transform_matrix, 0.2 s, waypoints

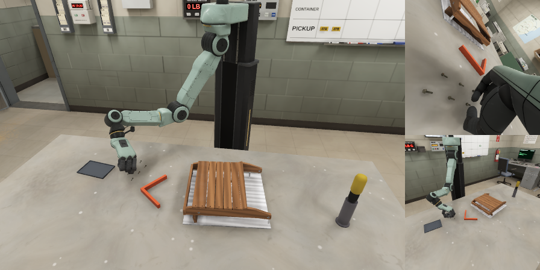R 701 -36 11, 29 5 -95, 12 99 9, 4, tips 22 40 129, 24 73 131, 8 53 89, -13 48 79. Base. Camera 1147 823 768, -64 -56 -53, -65 76 -1
matrix: -0.948 0.123 0.294 0.701 0.145 0.988 0.052 -0.036 -0.284 0.092 -0.954 0.011; gripper: 0.004; thumb: 0.022 0.040 0.129; index: 0.024 0.073 0.131; middle: 0.008 0.053 0.089; ring: -0.013 0.048 0.079
base: 0.000 0.000 0.000

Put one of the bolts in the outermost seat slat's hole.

matrix: -0.952 0.093 0.293 0.697 0.117 0.991 0.064 -0.035 -0.284 0.095 -0.954 0.002; thumb: 0.023 0.039 0.129
